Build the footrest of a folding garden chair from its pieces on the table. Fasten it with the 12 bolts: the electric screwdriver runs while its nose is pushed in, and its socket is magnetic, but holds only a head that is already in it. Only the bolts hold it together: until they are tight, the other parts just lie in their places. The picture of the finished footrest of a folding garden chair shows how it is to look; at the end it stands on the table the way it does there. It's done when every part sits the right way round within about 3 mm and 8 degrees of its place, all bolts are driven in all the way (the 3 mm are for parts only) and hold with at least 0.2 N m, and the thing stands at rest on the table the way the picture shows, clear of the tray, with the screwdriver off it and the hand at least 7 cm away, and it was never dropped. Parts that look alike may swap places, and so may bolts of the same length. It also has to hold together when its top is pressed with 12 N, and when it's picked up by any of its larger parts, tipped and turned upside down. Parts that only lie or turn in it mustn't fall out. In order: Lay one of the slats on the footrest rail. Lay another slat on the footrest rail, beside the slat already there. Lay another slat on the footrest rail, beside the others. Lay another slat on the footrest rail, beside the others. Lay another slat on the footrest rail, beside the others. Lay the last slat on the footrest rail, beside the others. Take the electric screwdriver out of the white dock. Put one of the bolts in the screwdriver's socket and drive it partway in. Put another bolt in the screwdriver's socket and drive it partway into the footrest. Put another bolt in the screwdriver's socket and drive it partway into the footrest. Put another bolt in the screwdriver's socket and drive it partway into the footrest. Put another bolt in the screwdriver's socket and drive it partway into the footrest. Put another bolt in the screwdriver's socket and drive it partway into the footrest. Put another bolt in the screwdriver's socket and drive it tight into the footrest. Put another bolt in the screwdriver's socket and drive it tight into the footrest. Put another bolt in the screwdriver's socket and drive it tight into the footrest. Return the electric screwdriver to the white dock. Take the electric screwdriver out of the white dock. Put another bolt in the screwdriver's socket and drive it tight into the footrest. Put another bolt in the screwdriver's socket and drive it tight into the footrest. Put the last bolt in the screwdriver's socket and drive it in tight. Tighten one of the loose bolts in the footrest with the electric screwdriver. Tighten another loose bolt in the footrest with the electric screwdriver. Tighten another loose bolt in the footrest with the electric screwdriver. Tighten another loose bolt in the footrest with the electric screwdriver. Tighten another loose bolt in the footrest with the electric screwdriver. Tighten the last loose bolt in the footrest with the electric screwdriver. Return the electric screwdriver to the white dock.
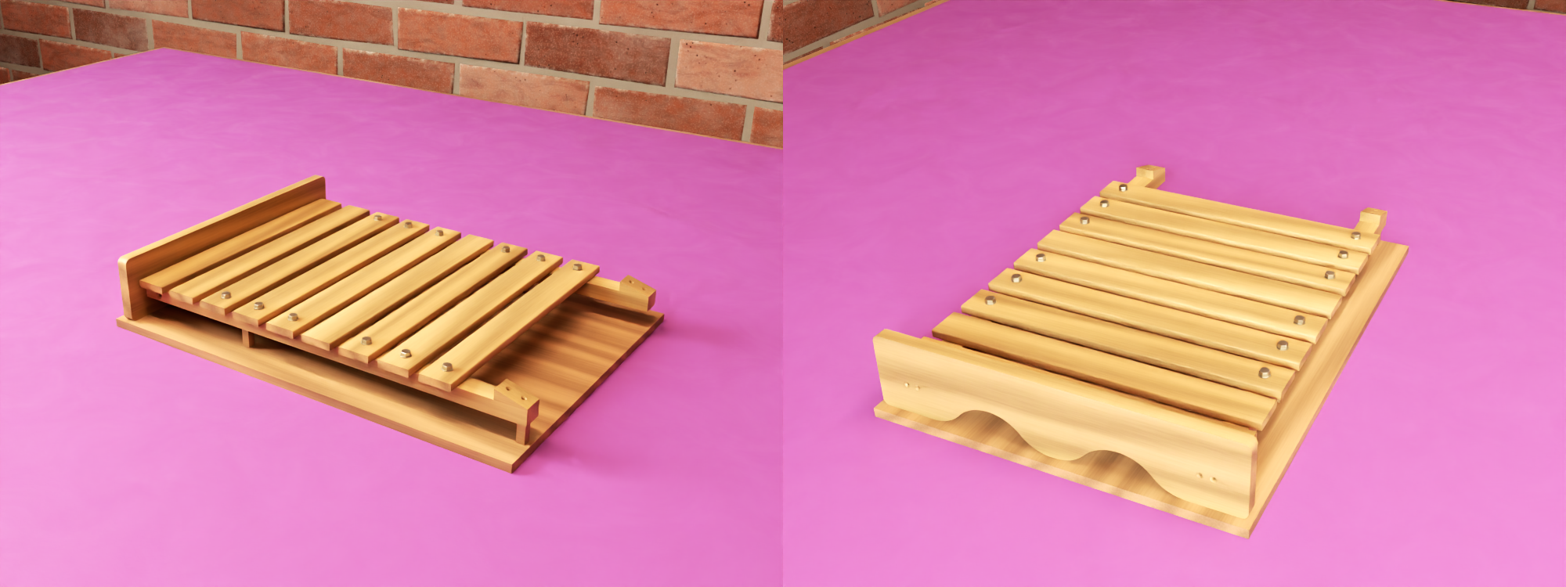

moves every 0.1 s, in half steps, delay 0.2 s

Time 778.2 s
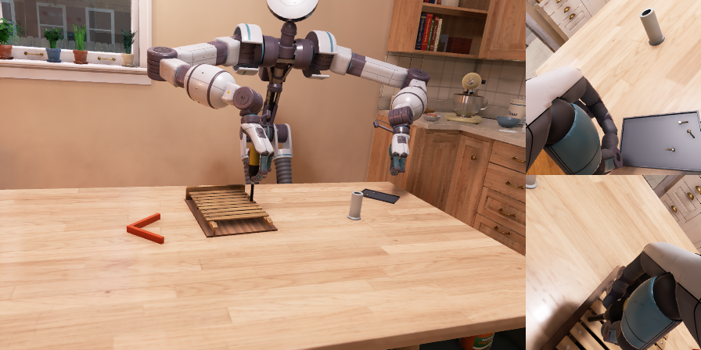C517 R501602588479598507557518420019t521539652i533576654m509580653e403521667 L643612653500600500505500600000t524450633i528436635m509445588e693525778

R499496501t505524492
R499494501
R499496501i499494498 L500500500
hold
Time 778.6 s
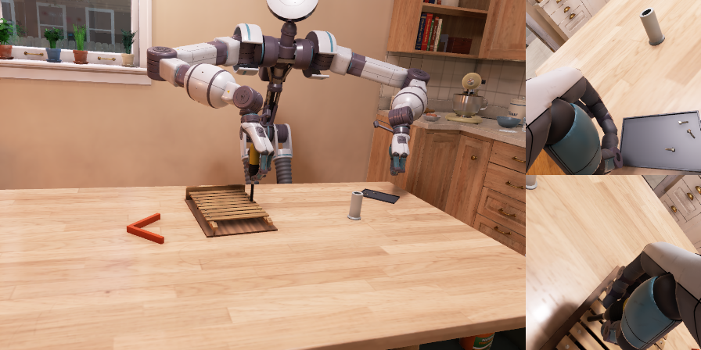C517 R501602588479598507557518420019t522539652i533576654m509580653e403521667 L643612653500600500505500600000t524450633i528436635m509445588e693525778

hold
R501496501t503523492
hold
hold
hold
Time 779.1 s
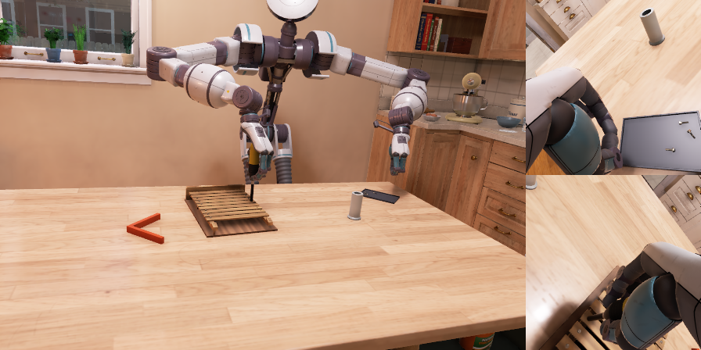C517 R501602588479598507557518420019t523539652i534577654m509580653e403520668 L643612653500600500505500600000t524450633i528436635m509445588e693525779

hold
hold
Rt502523493
hold
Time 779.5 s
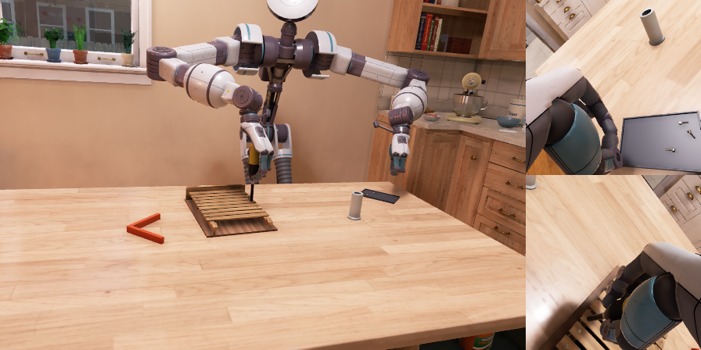C517 R501602588479598507557518420019t523539652i534577654m509580653e403520668 L643612653500600500505500600000t524450633i528436635m509445588e693525778

hold
hold
Rt502522492
hold
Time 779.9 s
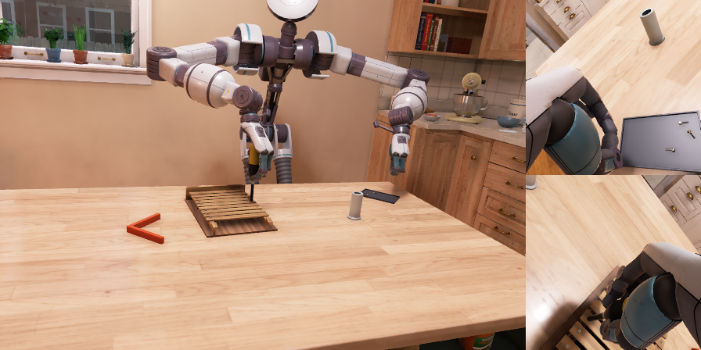C517 R501602588479598507557518420019t523540653i534577654m509580654e403520668 L643612653500600500505500600000t524450633i528436635m509445588e693525778

hold
hold
hold
hold
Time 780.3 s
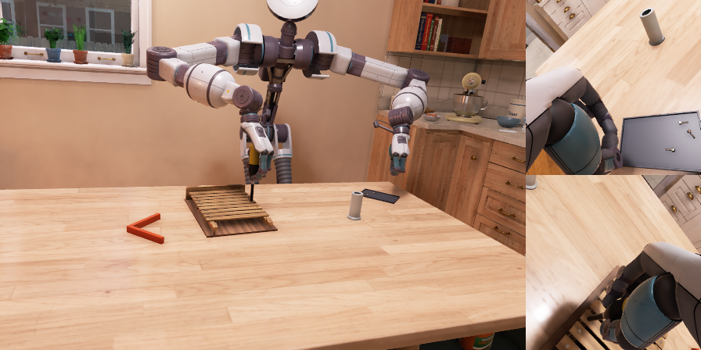C517 R501602588479598507557518420019t523540653i534577654m509580654e403520668 L643612653500600500505500600000t524450633i528436635m509445588e693525778

hold
hold
hold
hold
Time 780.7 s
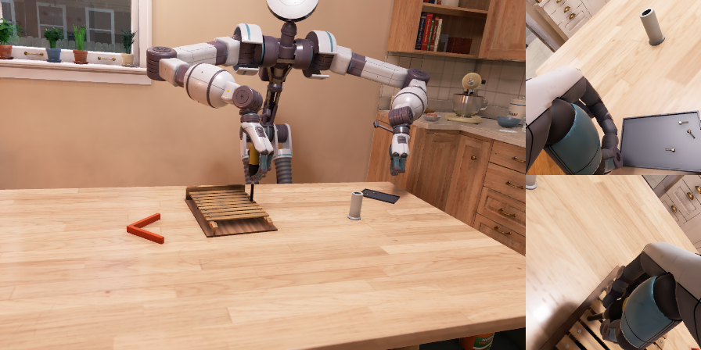C517 R501602588479598507557518420019t523540653i534577654m509580654e403520668 L643612653500600500505500600000t524450633i528436635m509445588e693525778

hold
hold
hold
hold
Rt501522492
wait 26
Rt501522492
hold
hold
hold
hold
hold
hold
hold
hold
hold
hold
hold
hold
hold
Rt500522492
hold
hold
hold
hold
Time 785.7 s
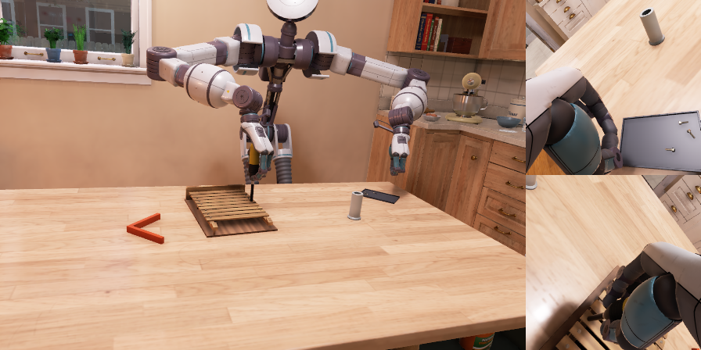C517 R501602588479598507557518420019t522540652i534577654m509580654e403520668 L643612653500600500505500600000t524450633i528436635m509445588e693525778

hold
hold
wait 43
R504498504496500504500
R511498509491500511500e510494491
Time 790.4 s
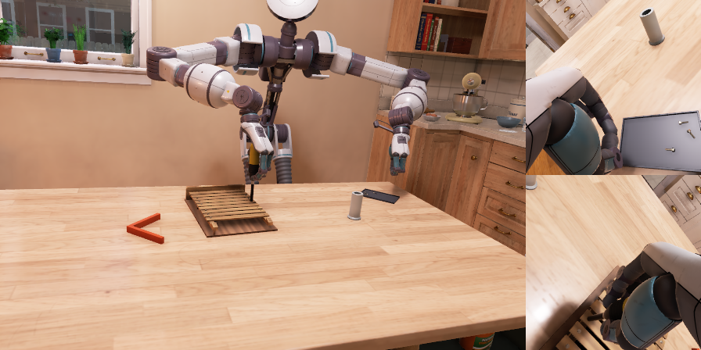C517 R501602588479598507557518420019t522540652i534577654m509580654e403520668 L643612653500600500505500600000t524450633i528436635m509445588e693525778

R519498515486500518500
R522500518483500520500
R523502520483500523500
R524504518482500524500
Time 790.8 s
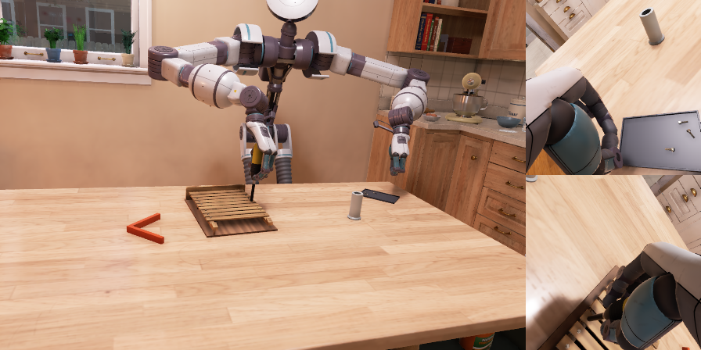C517 R503602590470595499556517419019t522540652i534577654m509580654e406520665 L643612653500600500505500600000t524450633i528436635m509445588e693525779

R524504518482500524500
R520506517483500523500
R516504512488500516500e529502482
R511500506492500509500
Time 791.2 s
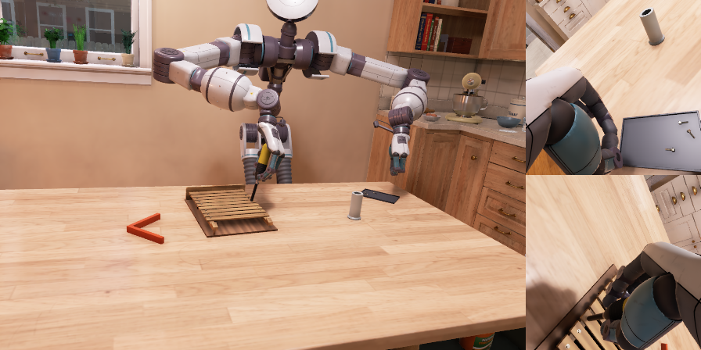C517 R507603593455589489553516417019t522540652i534577654m509580654e412522661 L643612653500600500505500600000t524450633i528436635m509445588e693525778

R505494503497500505500
R505488503
R507480505500500500500
R507472505502500496500
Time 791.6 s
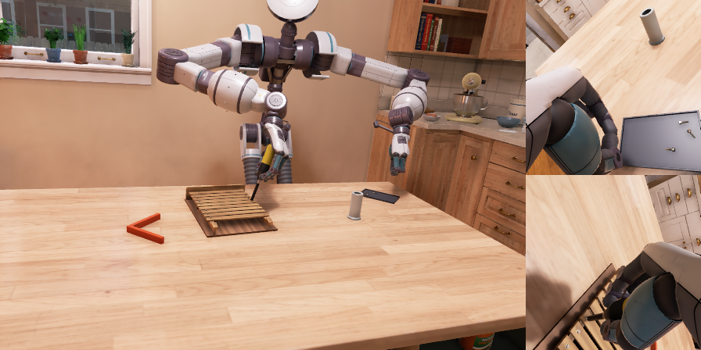C517 R508602593451586486552516416019t522540652i534577654m509580654e415522659 L643612653500600500505500600000t524450633i528436635m509445588e693525779

R514462504502498496500
R523458501
R545452500501494499500e528480483
R570448497500490497500
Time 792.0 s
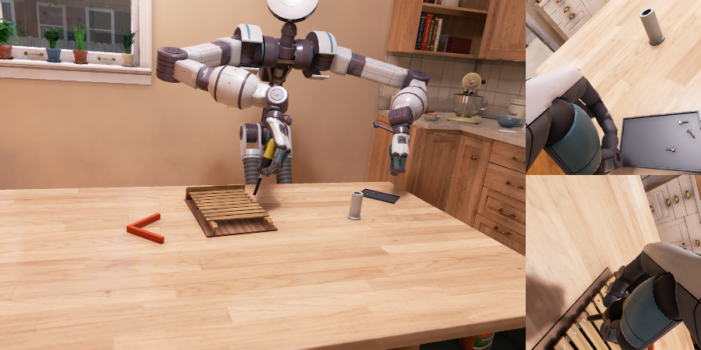C517 R511596594453587486553515417019t522540652i534577654m509580654e415520659 L643612653500600500505500600000t524450633i528436635m509445588e693525779

R588448494499488496500t501522492
R592460496502490496500e560490471
R595462496503490495500
R596464497503490492500
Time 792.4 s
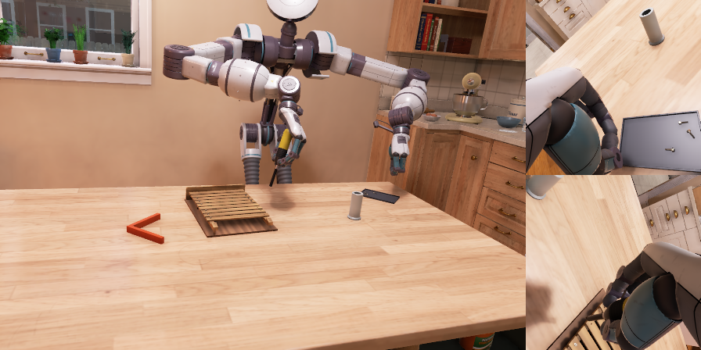C517 R527587593456588483559515421019t522540652i534577654m509580654e425517654 L643612653500600500505500600000t524450633i528436635m509445588e693525778

R595470498506492492500e567492476
R597472494506492492500
R601472493508492491500
R602480495508492491500e576498480
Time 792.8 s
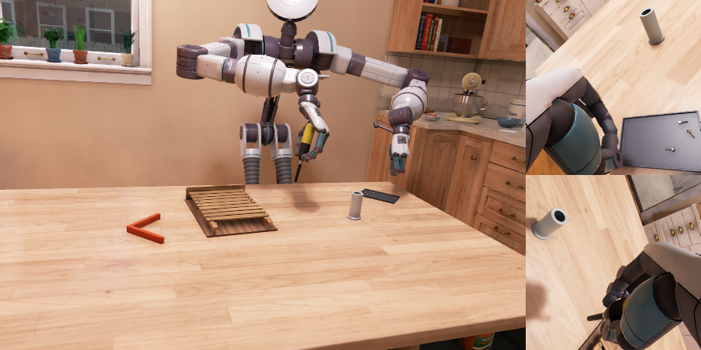C517 R546581592461591484564514425019t522540652i534577654m509580654e439515648 L643612653500600500505500600000t524450633i528436635m509445588e693525778

R601482496510492491500
R598484496510492491500
R598490496513490488500e577506490
R599496495516490488500
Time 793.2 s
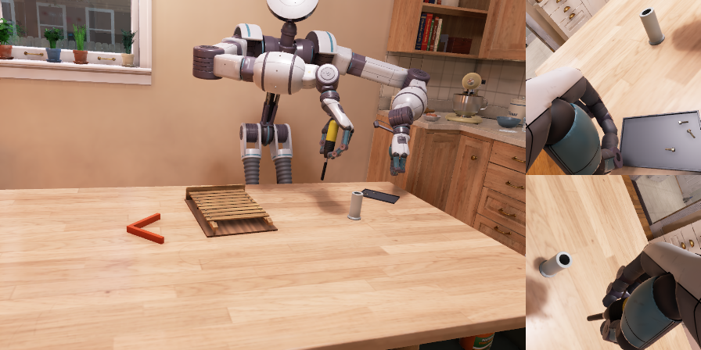C517 R567578590467594489569516430019t522540652i534577654m509580654e455516644 L643612653500600500505500600000t524450633i528436635m509445588e693525778

R595504493519490486500
R585516494521490487500
R560524495515492490500e551520500
R536524498
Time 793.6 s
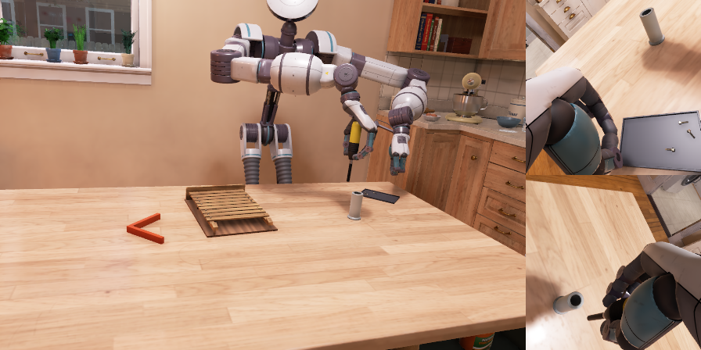C517 R587579589476597500575519437018t522540652i534577654m509580654e471519643 L643612653500600500505500600000t524450633i528436635m509445588e693525778

R513516499
hold
hold
hold
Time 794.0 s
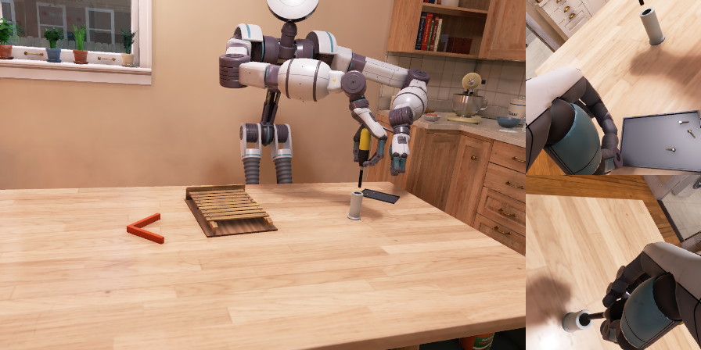C517 R592583589478597502577519439018t522540652i534577654m509580654e476521643 L643612653500600500505500600000t524450633i528436635m509445588e693525778

hold
hold
hold
hold
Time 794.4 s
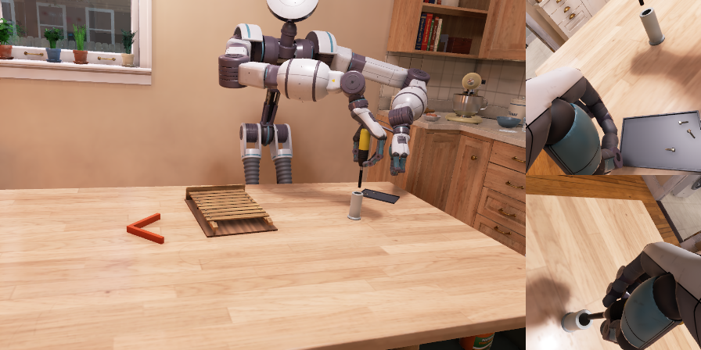C517 R592583589478598502577518439018t522540652i534577654m509580654e475521643 L643612653500600500505500600000t524450633i528436635m509445588e693525779

hold
hold
Rt500521493
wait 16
R500500500
R500506503500500503500
R501512504
R502518506501500504500
R501524504501500504500
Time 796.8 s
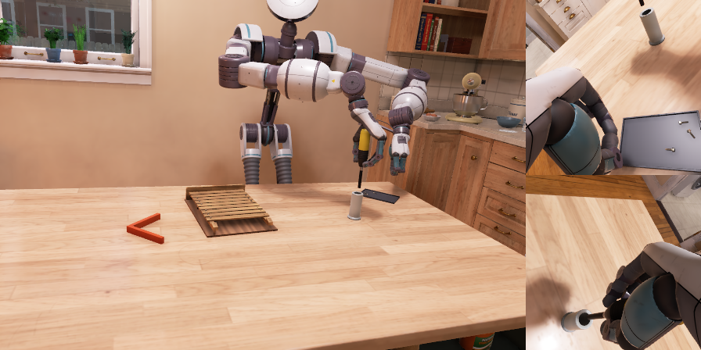C517 R591584589477597502577519439018t522540652i534577654m509580654e476521643 L643612653500600500505500600000t524450633i528436635m509445588e693525779

R503526503500500503500
R501524501
R501520501
R499516501
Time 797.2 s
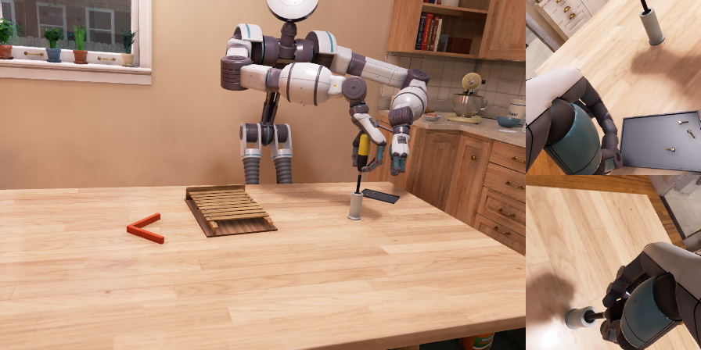C517 R592589590475597502576521439018t522540652i534577654m509580654e478524644 L643612653500600500505500600000t524450633i528436635m509445588e693525778

hold
R500500500
hold
hold
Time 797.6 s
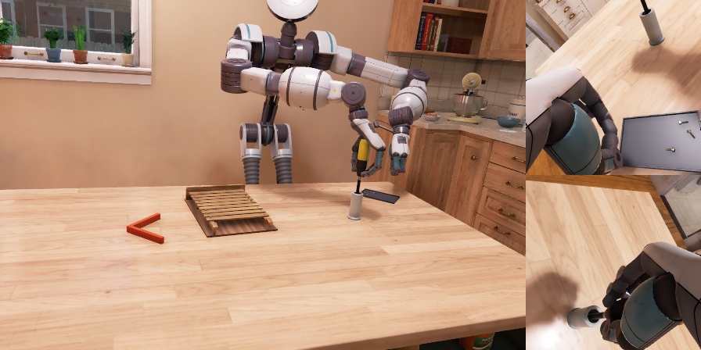C517 R592592590475597502576521439018t522540652i534577654m509580654e478525644 L643612653500600500505500600000t524450633i528436635m509445588e693525778

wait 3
R500502500
R501512499
R501528499e504508502
R500542500t499521493
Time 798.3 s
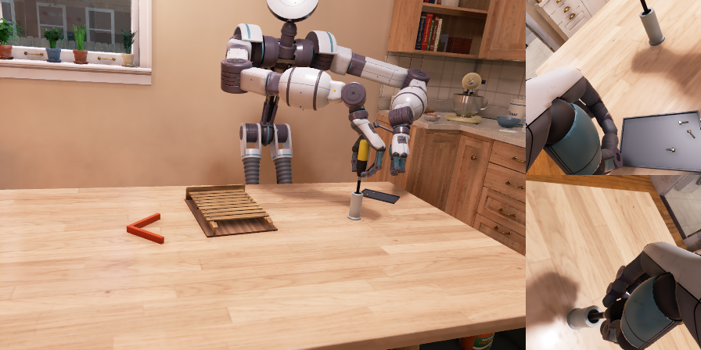C517 R592593590475597502576521439018t522540652i534577654m509580654e478526644 L643612653500600500505500600000t524450633i528436635m509445588e693525778

R500548500
R500542500
R499530499
R497522500
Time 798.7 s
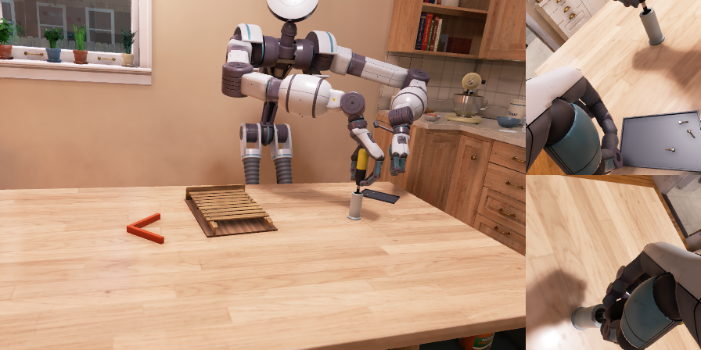C517 R592602590475597502576521439018t522540652i534577654m509580654e479530645 L643612653500600500505500600000t524450633i528436635m509445588e693525779

R498516504t499516495i499496499m500488495
R500506503t498511497i499498500m500491497
R500500500t499506498i500499500m500495498
Rt500501500i500499500m500499500
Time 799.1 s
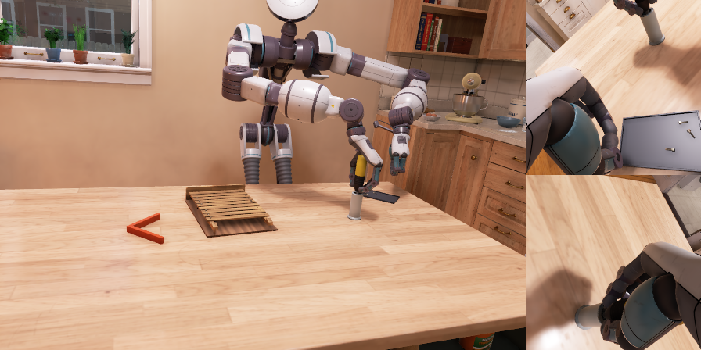C517 R592606590475597502576521439019t522539653i534577654m509580654e479532646 L643612653500600500505500600000t524450633i528436635m509445588e693525779

R500498500t501500500i500500499m499500500
Ri500501500
Rt500502499i500500499m500499499
Rt500501499m500500499
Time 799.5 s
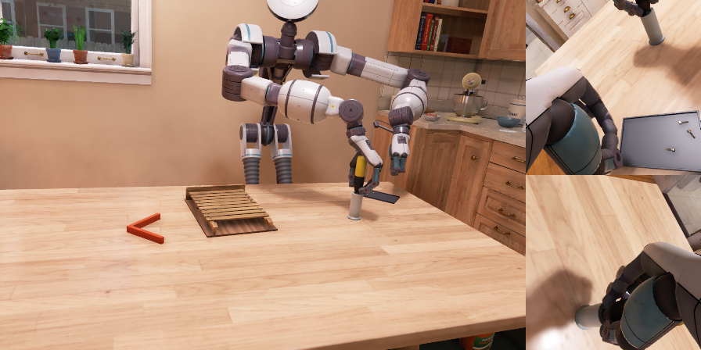C517 R592606590475597502576521439022t522538653i534578654m508582654e479532646 L643612653500600500505500600000t524450633i528436635m509445588e693525779

Rt499499499i499501499m501501499
Ri499501500
hold
Rt499498500i500502500m500501500
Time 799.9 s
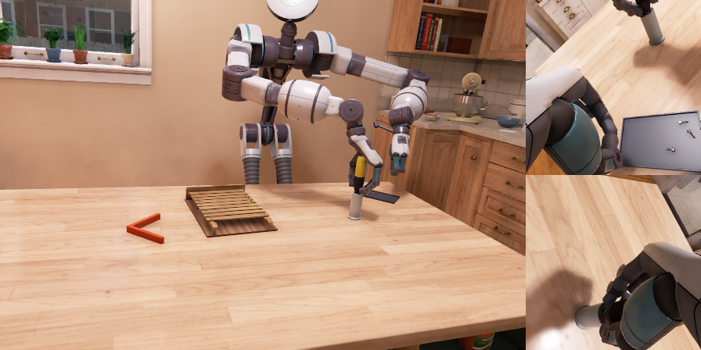C517 R592606590475597502576521439026t522536652i534580654m509584654e479532646 L643612653500600500505500600000t524450633i528436635m509445588e693525778

Rt500499500i500501500
Rt500501500i500499500m500499500
Rt500501500i500499500m500499500
hold
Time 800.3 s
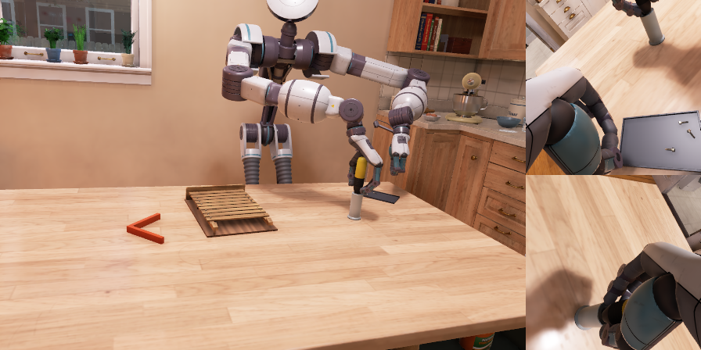C517 R592605590475597502576521439028t522535652i534582654m509585654e479532646 L643612653500600500505500600000t524450633i528436635m509445588e693525779

Rt500499500i500500499m500501500
Ri500501500
Rt500499500i500501500
R500500500
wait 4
Rt500498500i500501500m500499500
Ri500502500
hold
Rt500498501i500502500
Rt500495501i500505500m500503500
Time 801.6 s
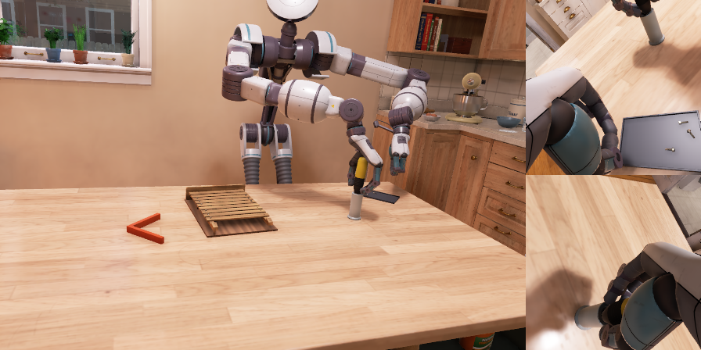C517 R592605590475597502576521439032t521532652i534584654m509585654e479532646 L643612653500600500505500600000t524450633i528436635m509445588e693525778

Rt500492500i500508500m500507500
Rt500489500i500511500m500510500
Rt500488500i500511500m500511500
Rt500488500i500511500m500511500
Ri500508500m500508500
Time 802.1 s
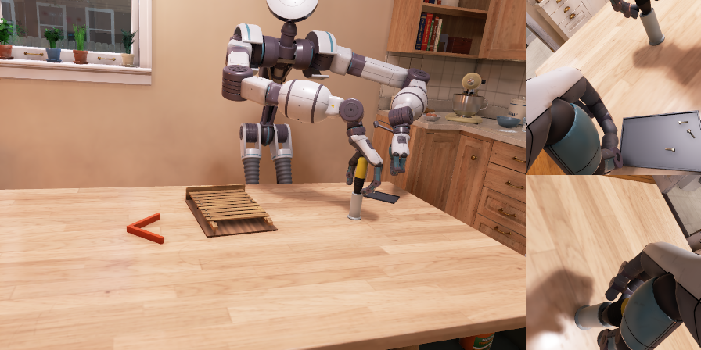C517 R592605590475597502576521439050t521523653i534594654m509593654e479532646 L643612653500600500505500600000t524450633i528436635m509445588e693525778

hold
hold
hold
hold
